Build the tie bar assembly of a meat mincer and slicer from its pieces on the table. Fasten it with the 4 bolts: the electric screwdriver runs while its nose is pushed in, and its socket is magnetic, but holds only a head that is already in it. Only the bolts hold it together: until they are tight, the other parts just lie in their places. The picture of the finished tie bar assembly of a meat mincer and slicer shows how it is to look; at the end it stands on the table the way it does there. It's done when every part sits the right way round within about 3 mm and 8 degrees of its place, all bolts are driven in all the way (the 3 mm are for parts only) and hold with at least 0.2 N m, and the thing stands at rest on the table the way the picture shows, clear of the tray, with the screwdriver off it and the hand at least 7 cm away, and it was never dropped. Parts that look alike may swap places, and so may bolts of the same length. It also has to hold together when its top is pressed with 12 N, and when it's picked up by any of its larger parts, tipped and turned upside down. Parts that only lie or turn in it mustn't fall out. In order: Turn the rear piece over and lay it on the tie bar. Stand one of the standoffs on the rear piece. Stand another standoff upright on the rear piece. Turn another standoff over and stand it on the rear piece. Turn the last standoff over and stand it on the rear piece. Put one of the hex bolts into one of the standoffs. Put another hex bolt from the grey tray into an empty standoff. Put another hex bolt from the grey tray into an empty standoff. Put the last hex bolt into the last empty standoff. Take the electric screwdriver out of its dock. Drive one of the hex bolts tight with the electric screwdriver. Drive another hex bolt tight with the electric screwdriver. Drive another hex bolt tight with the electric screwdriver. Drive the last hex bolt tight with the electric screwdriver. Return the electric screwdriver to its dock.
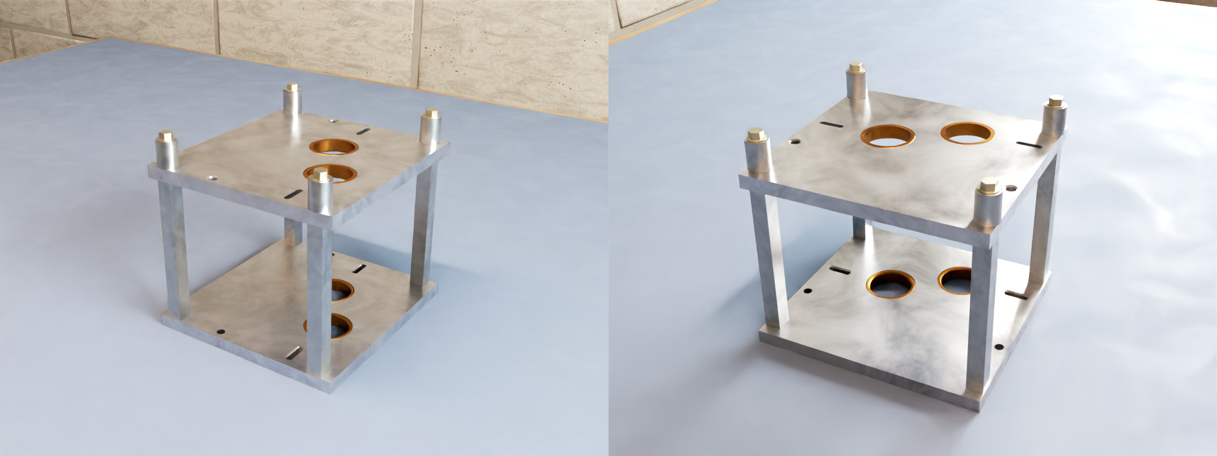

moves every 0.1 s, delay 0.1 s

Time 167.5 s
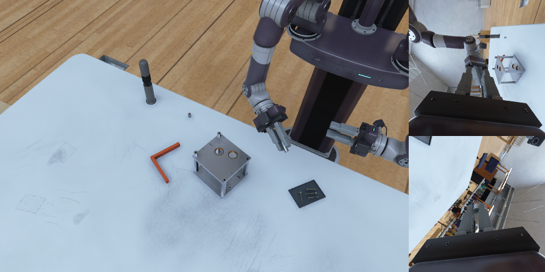C554 R565711390543520412563423513014e550633455 L598707406410501544492598482025e654639394

R549490540509472473500
R540491539510474477500
R529492533509479483500
R519495524507485488500
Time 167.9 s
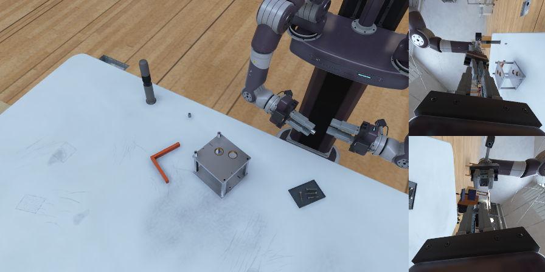C554 R586707405578507438523405519014e548636453 L598707408412500548492598485025e654640394

R511497515504491493500
hold
hold
hold
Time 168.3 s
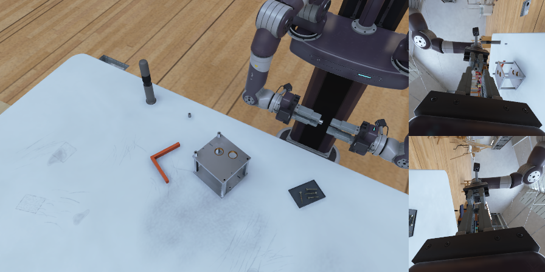C554 R591706412587501451509401514014e548638452 L598707408412500548492598485025e654640394

hold
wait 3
B506494500
B516482500
B525471500
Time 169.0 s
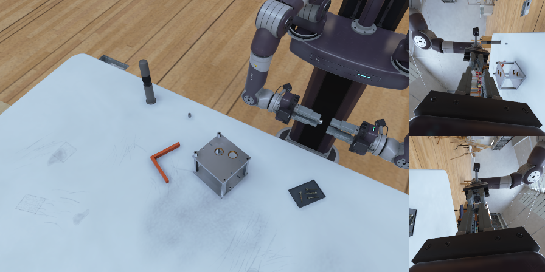C554 R589706411587501450510402515014e544639451 L596706407412499548491598485025e650640393

B529466499
B528467499
B522475500
B511488500
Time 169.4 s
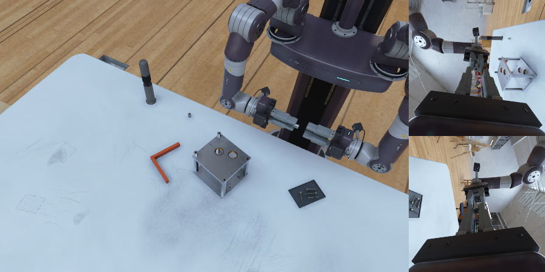C554 R567707407587500451508401514014e527638448 L575707403412501548492599485025e633640389

hold
hold
hold
hold
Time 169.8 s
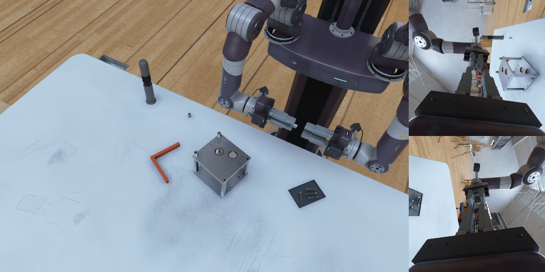C554 R570706408587501450510402515014e526638447 L577706404412500548491598484025e632639389

hold
hold
R502499502
hold
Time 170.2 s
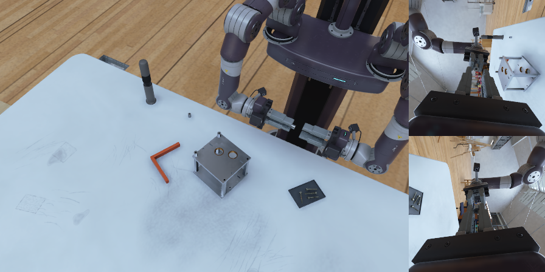C554 R568706407587501450509401514014e526639447 L576707403412500548492598485025e632640389

hold
hold
hold
hold
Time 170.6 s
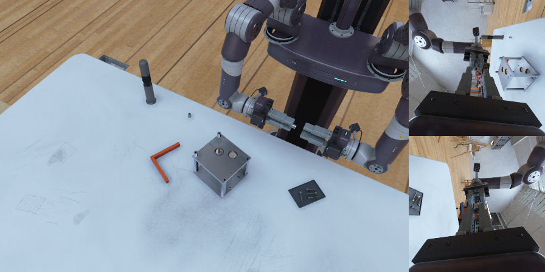C554 R569706407587501450509401514014e526639447 L576707403412500548492598485025e632640389

hold
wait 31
L498499502
L496499504500501500500
L493498506500501501500
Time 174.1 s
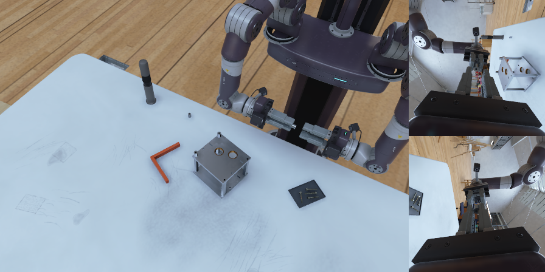C554 R569706407587501450509401514014e526639447 L575706404412500548491598485025e631640389

L491498507500501501500
L490498507
L490498507500501500500
L493499505
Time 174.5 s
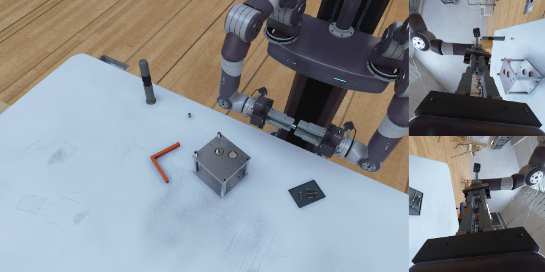C554 R569706407587501450509401514014e526639447 L571706406413499550490598485025e627639391

L496499503
L498499502
hold
hold
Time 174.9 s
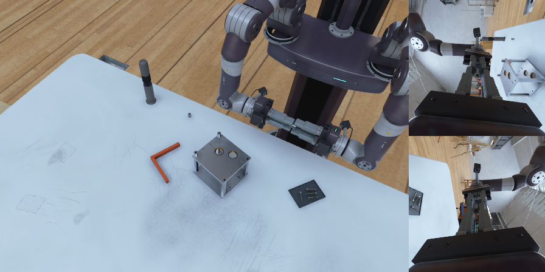C554 R569706407587501450509401514014e526639447 L569706407413499550490598485025e626639391

L501499501500500500475
hold
hold
hold
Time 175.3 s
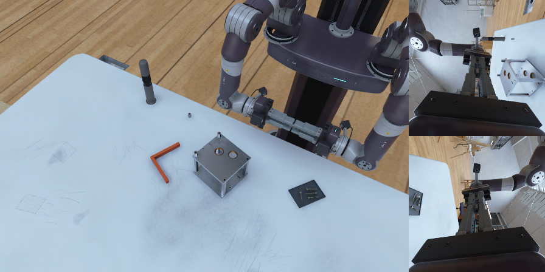C554 R569706407587500450509401515014e526638447 L569706407413499550491598485013e626639391

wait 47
R500500501500500500515
R500500501500500500512
hold
R501499501
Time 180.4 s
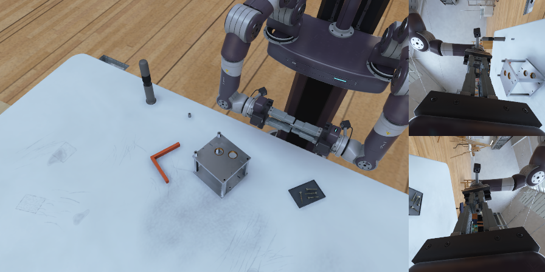C554 R569706407587500451509401515026e526639447 L569706407413499550490598485013e626639391

R500499501
R497499503
R492500503499501501500 L501500500
R485502499498504504500 L502500499
R477504491496509508500 L503500495498498501500
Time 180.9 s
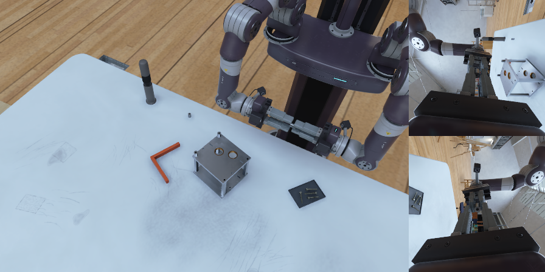C554 R566707408586501449510402515026e524639449 L570706407413499550490598485013e626640391

R469507481493514513500 L501501486494493501500
R462509472490519518500 L498503476489488501500
R455509464490523522500 L494505463483482500500
R448508460491526525500 L492506451478477499500
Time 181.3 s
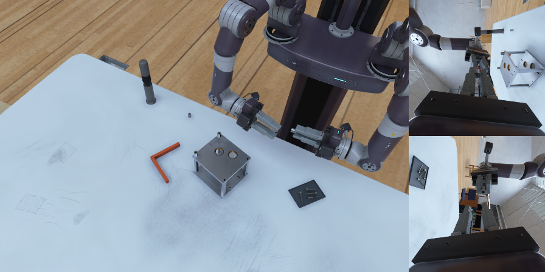C554 R554709400575509434530407521026e522638451 L570707401409502542491597476013e628639391

R443507463492526526500 L493507440474473497500
R441507468495526527500 L496508435472470495500
R438507475498527527500 L503508432472469491500
R436506482500527526500 L511507434474469488500
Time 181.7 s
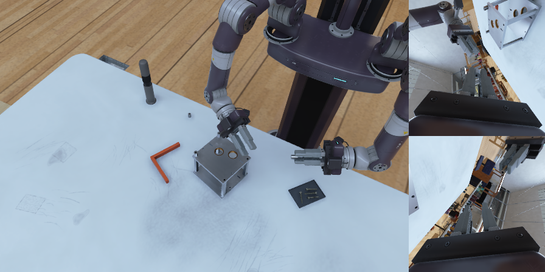C554 R527714383535523409572431510026e522635453 L567711373401515497514578439013e631635392

R433505489503526525500 L520506436476470485500
R433504497507526524500 L528507440479471482500
R433503505510527522500 L537507443482471478500
R435503512512527520500 L545507449485471476500
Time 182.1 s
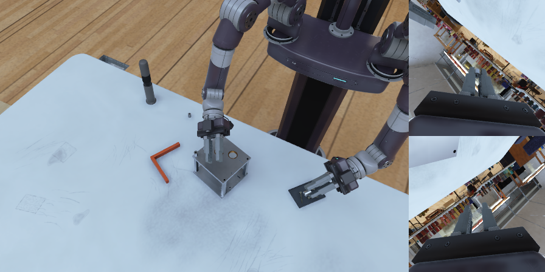C554 R502716378496532405589457482026e523634454 L575714349414526456551552431013e631633394

R440506520516526517500 L552509458490472475500
R448509527520524512500 L555512469496474474500
R467514534524519503500 L552517486505479475500
R487519539527514494500 L546521504514484476500
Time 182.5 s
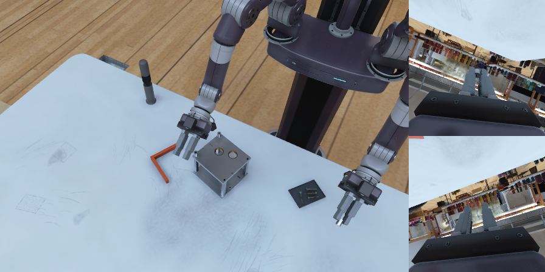C554 R476719386456545422583487445026e524631454 L595718330450542424586517453013e632629397

R510521542529509486500 L536523526524491479500
R528521545531505479500 L529522543532495482500
R540517548531502475500 L525517556536498484500
R545511549529501473500 L522511563537500486500
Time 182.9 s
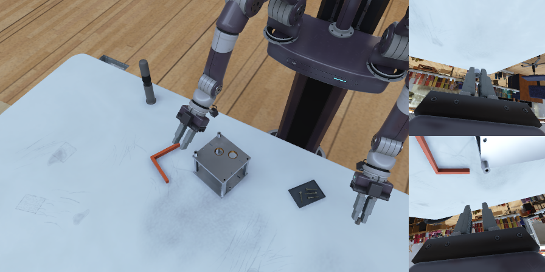C554 R480729405462583459573500432026e527620457 L613729342481580443595501469013e633617401

R542505551526501475500 L519503564535501488500
R534502551523502478500 L513497560531502489500
R524504548517505483500 L501493552525505491500
R512509546512507488504 L489494544519508492500
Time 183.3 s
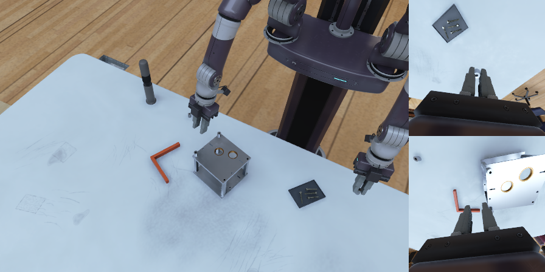C554 R496731426492599491572499430026e527615460 L619730367495599486594500467013e632610406

R499516545507510493500 L474496534512512495500
R490522543503512497500 L462499524506514498500
R485526543501513499500 L454502519502516500500
R484527543501513499500 L450503516501516500500
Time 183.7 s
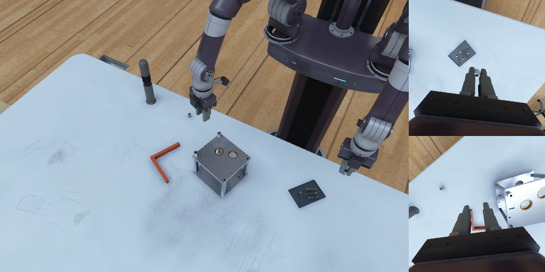C554 R495737442500600499562499422030e521618464 L609728379500600500588500453013e625609408

R483525542501514500500 L450503516501515501500
R483525541501514501500 L451503517500515501500
R484527540501513501500 L452503517500515501500
R485529538500512501500 L451503517500514501500
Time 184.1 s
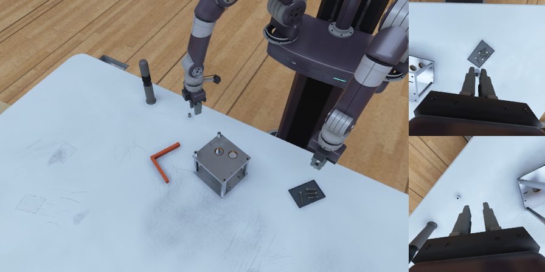C554 R486750462501600500543499410030e508629475 L585730386501600500574499432013e609614414

R488527531500511501500 L451503516500513501500
R492524524501508501500 L452503516501512501500
R496519515501505501500 L453502516501511501500
R498513508 L453503514500511501500
